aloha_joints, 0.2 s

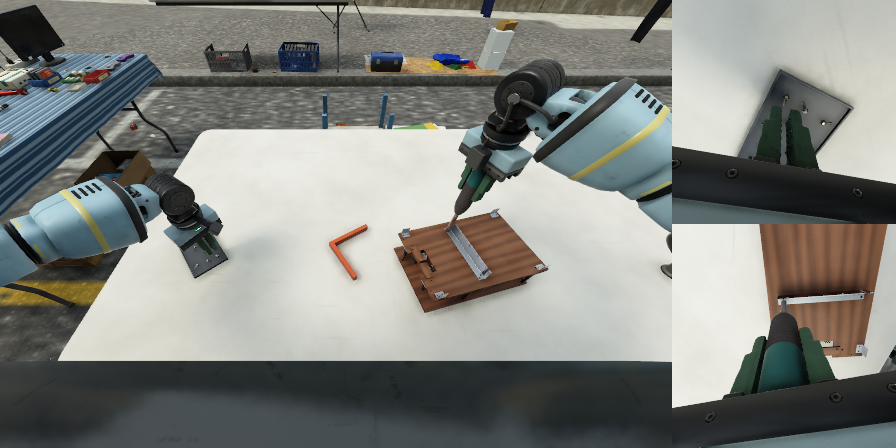R joints 96 44 -66 88 -102 104 -74, 548 -298 234, 0 -2 -100, -91 -41 1, 32. L joints 88 51 -87 84 77 -74 88, 521 348 40, 0 0 -100, -80 59 0, 7. Torso joints 454. Base. Camera 160 0 603, 62 0 -78, 0 -100 0
[1.533, 0.884, -1.526, 1.465, 1.339, -1.286, 1.542, 0.07, 1.683, 0.772, -1.159, 1.529, -1.775, 1.807, -1.293, 0.29, 0.454, 0.000, 0.000, 0.000]

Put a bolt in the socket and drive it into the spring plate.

[1.533, 0.885, -1.526, 1.466, 1.339, -1.286, 1.543, 0.08, 1.686, 0.778, -1.155, 1.540, -1.771, 1.810, -1.287, 0.01, 0.454, 0.000, 0.000, 0.000]
